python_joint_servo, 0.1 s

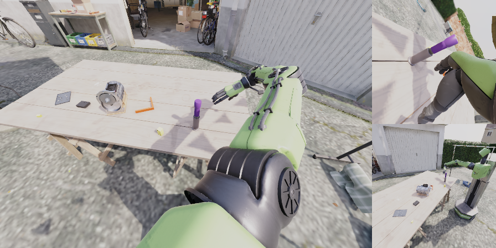R joints -46 93 39 84 31, 332 -644 148, 44 0 -90, 34 92 17, 96, tips 15 -12 123, 21 105 124, 4 106 125, -13 107 122. Torso joints 639. Base. Head -48 50. Camera 102 -58 630, 43 -48 -77, -74 -67 0
arm.servo_j([-0.795, 1.625, 0.685, 1.469, 0.548])
arm.gripper.move(0.096)
arm.move_thumb(0.015, -0.012, 0.123)
arm.move_index(0.021, 0.105, 0.124)
arm.move_middle(0.004, 0.106, 0.125)
arm.move_ring(-0.013, 0.107, 0.122)
torso.move(0.639)
base.move(0.000, 0.000, 0.000)
head.move(-0.838, 0.871)

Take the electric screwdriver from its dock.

arm.servo_j([-0.777, 1.594, 0.709, 1.511, 0.404])
head.move(-0.836, 0.872)
